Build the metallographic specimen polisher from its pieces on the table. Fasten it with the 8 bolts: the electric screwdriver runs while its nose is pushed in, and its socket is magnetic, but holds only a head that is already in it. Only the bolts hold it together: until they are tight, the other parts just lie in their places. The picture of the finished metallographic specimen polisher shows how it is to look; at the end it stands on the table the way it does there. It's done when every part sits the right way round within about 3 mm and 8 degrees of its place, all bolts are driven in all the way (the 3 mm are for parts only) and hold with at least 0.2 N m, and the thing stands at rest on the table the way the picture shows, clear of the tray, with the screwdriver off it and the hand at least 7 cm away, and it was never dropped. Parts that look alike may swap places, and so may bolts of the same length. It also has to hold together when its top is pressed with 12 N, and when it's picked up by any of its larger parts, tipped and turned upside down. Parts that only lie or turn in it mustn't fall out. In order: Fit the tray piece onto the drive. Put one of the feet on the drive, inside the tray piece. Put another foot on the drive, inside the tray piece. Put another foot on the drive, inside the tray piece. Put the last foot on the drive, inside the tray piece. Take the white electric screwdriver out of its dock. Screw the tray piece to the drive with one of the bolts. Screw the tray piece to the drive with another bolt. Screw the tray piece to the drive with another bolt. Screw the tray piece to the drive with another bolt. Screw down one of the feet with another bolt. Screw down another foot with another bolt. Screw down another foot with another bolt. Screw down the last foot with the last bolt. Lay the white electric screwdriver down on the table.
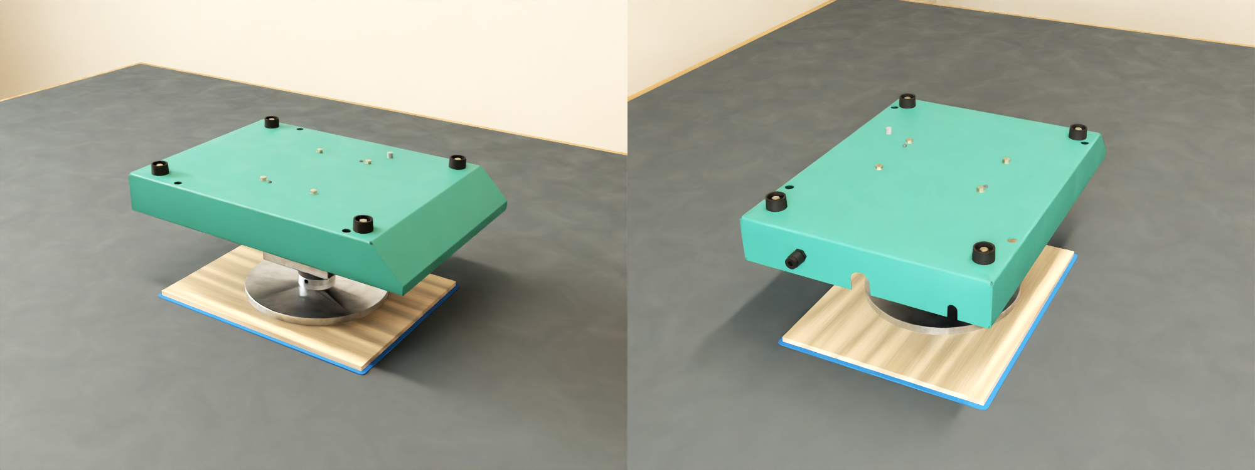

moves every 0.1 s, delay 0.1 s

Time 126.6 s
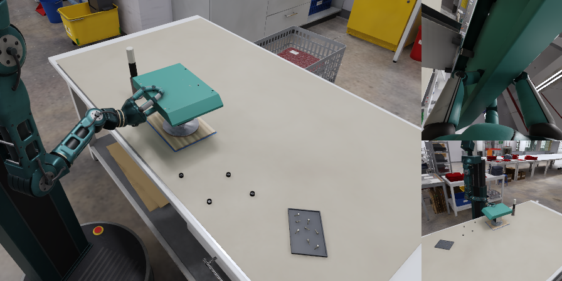C542 R457656486577462552470407478000t500491649i505503648m495503648e385659390

R501503500
R501505500
R501508500501500498500
R501509500
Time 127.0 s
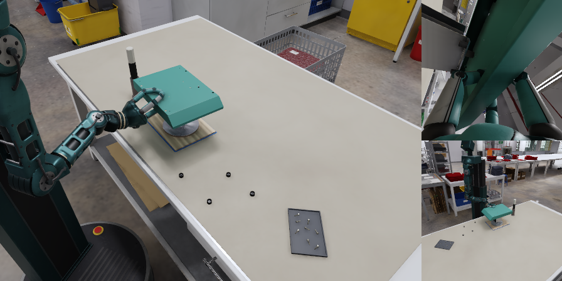C542 R457659486576462552470407478000t500491649i505503648m495503648e385659390

R502510500501499498500
R502510500
R501509500
R500506500
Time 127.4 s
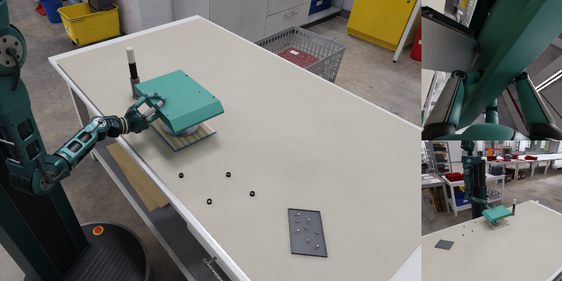C542 R458664487576462553469408478000t500491649i505503648m495503648e385659391

R500504500
R500502500
hold
hold
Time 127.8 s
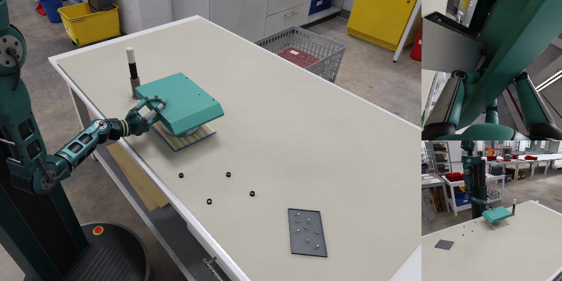C542 R458667487576462553469408478000t500491649i505503648m495503648e385659392

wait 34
R500498500
R501500500501500498500
R502502501
R503503501
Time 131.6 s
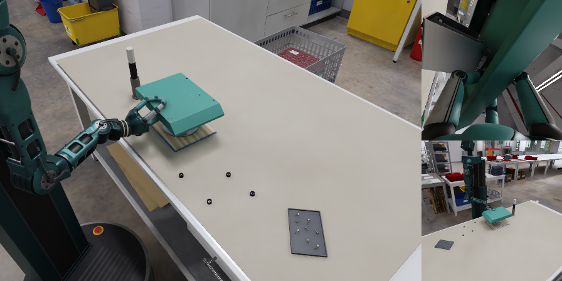C542 R458667487576462553469408478000t500491649i505503648m495503648e385659392

R502503501
R501501501
R501501501
R501502501
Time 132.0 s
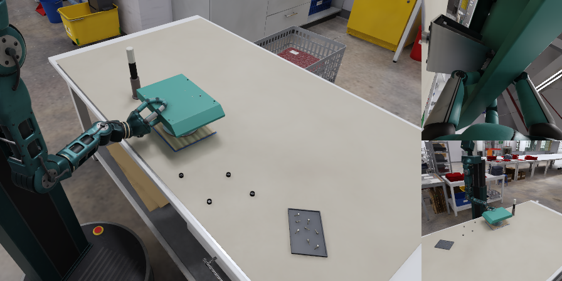C542 R458669487575461553468408477000t500491649i505503648m495503648e386659393

R502503501
hold
R502501501t500522485i472484475m528484475
Rt500522486i473485476m527484476
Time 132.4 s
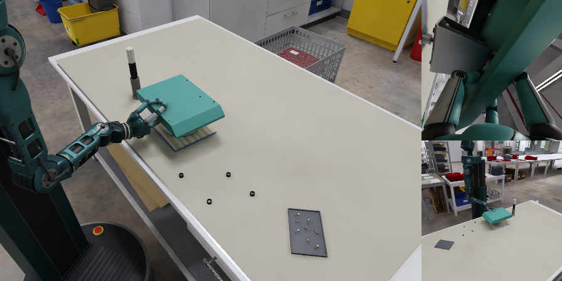C542 R458670487575461553468408477000t500492648i505503648m495503648e386659393

R502502501499500500500t500520487i475485478m525485478
R502502501t500516491i480488484m520488484
Rt500503499i494497496m506497496
Rt500492503i508505503m492505503
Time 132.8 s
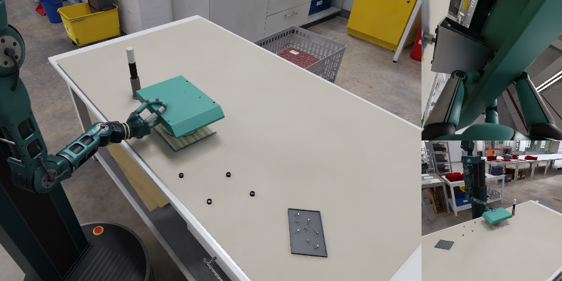C542 R458670487575462554469407478000t500491648i505503649m495503648e386659393

Rt500490504i511506504m489506504
R503502501t500488505i512507504m489507504
Rt500487506i509505503m491505503
Rt500485506i503502500
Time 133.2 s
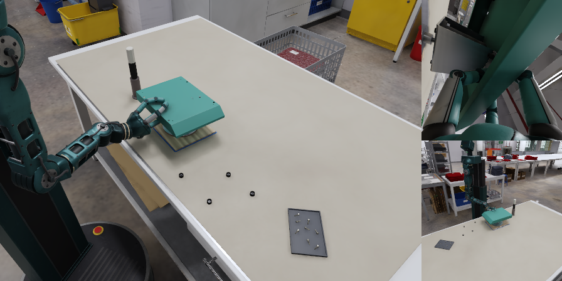C542 R458670487575461554468408478013t500490648i515509652m485509652e386659393

Rt500484507i499500500m497502501
Rt500482507i498499499m499500500
Rt500481507m503499499
Rt500480508
Rt500478508m503498499
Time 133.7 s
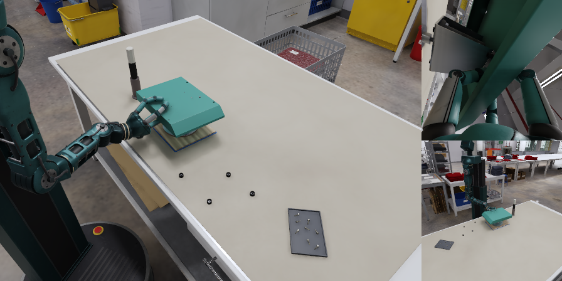C542 R458670487575461553468408477019t500488649i517510652m481511653e386659393

Rt500477508
Rt500476508
Rt500475508
Rt500474508
Rt500473508
Rt500472508
hold
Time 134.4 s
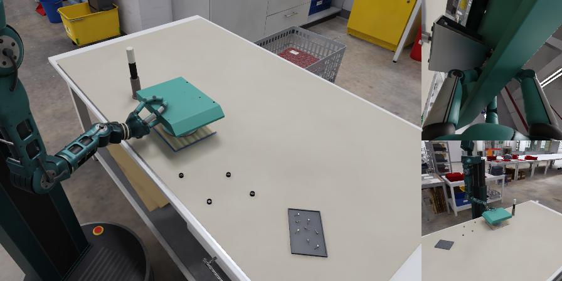C542 R457669487575460553468408477019t500486650i517510652m483510653e386659393

Rt500472508
Rt500472508
Rt500471507
hold
Rt500471507
Rt500471508
hold
Rt500471508
hold
hold
Rt500470508
hold
hold
hold
hold
hold
Rt500470508
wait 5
Rt500489505i496498500m504497500
Rt500495503
Rt500496502i496498500m505497500
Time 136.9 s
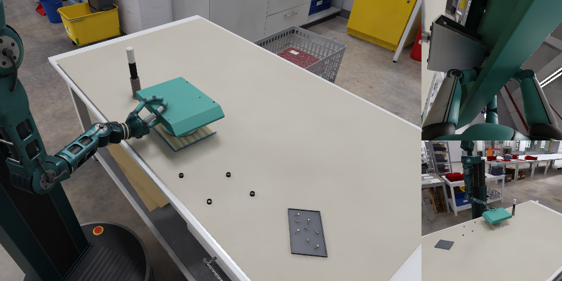C542 R457669487575460553468408477016t500486650i515509652m485509653e386659393

Ri496498500m505497500
Ri496498500m505497500
R504503502i496498500m506497499
Ri495497500m506497499
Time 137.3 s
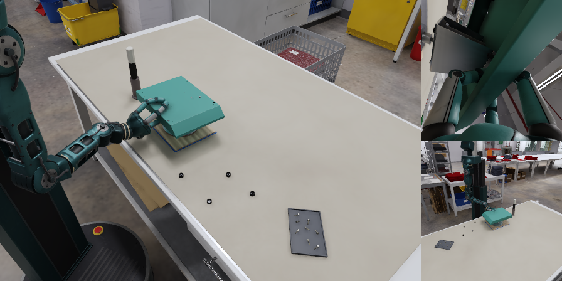C542 R458670487575461554468408478008t500489648i511506653m489506653e386659393

R505503502500501501500i499500500m506496499
Rt500493504i498499499m502499499
Rt500497503i493496496m508495495
R505503502i494497496m506497495
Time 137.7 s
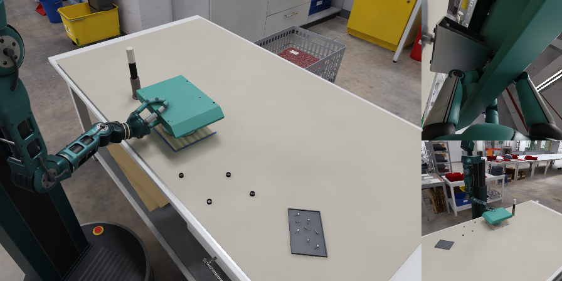C542 R458670487575461553468408478003t500489648i509505652m492505653e386659394

Rt500494503i500500498m500500498
Rt500492505i507504501m493504501
Rt500491505i509505502m491505502
Rt500489506i509505502m491505502
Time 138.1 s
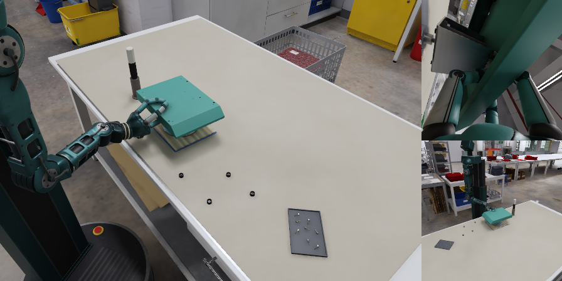C542 R458670487575462553469408478006t500491648i511506651m490506652e386659394

R504502502t500487507i507504501m493504501
Rt500485507i503501500m495503500
Rt500483508i499500500
Rt500481508m499501499
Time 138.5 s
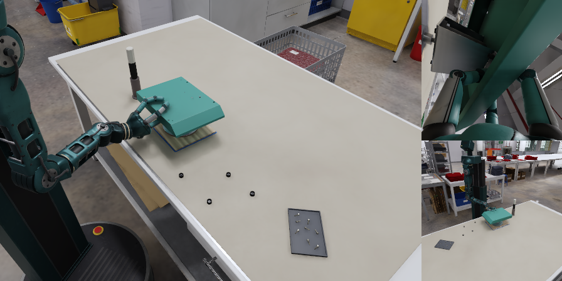C542 R458670487575461553468408478018t500490648i518510653m481511653e386659394

Rt500479508
Rt500478509m501499500
Rt500476509m502499500
Rt500475509m503498500
Rt500473509
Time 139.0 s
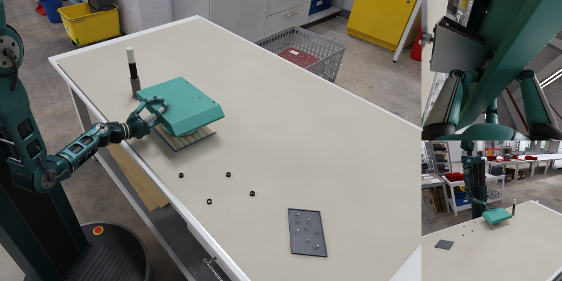C542 R458670487575461553468408477018t500488649i516509653m482510652e386659394

Rt500472508
Rt500471508
Rt500471508
Rt500470508
hold
Rt500470509
Rt500469509
hold
hold
Rt500468509
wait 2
Rt500467508
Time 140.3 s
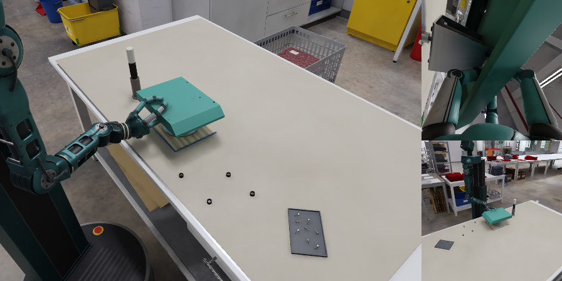C542 R457669487575460553468408477018t500485650i516509653m484509652e386659393

hold
hold
hold
Rt500467508
hold
Rt500466508
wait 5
Rt500466508
hold
hold
Rt500465508
hold
Rt500469508i499499500
Rt500489505i495497500m504498500
Rt500495503
Rt500495503i495497500m504498500
Rt500493504i495497500m504498500
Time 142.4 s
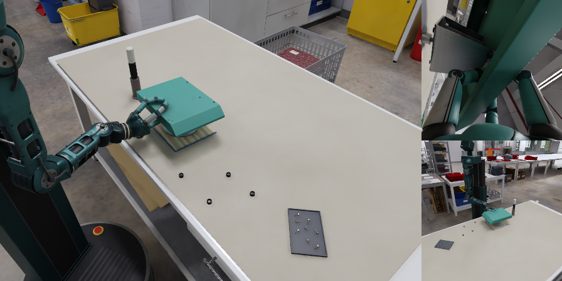C542 R458670487575461553468408477011t500489648i512507653m486508653e386659394

Ri499500500m505497500
R506502502
R507502503m506497499
R508502503500500500500m506496499
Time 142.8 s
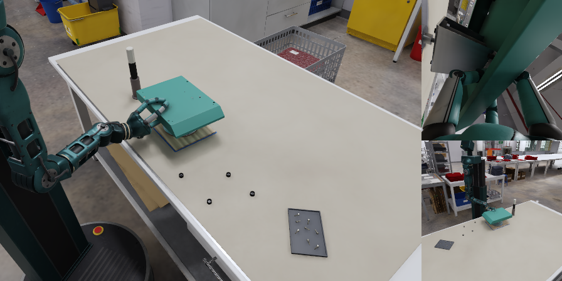C542 R458670487575461553468408478007t500490648i511506653m489506653e386659394

R507502503
R506502504500502500500t500491505i498499499
Rt500496503i492495495m507496495
R505502503t500498502i489494494m510494493
